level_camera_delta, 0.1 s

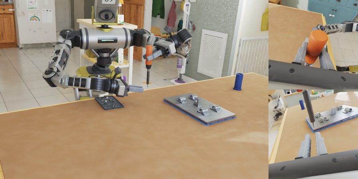R 49 453 1274, 95 17 27, 27 -1 -96, 14. L 74 295 1273, -82 43 -38, -41 0 91, 30. Base. Camera 1285, 2 34 94, 100 -4 0

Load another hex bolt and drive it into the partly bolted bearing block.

R484500498492498514496 L537492488501486498490 B500500500
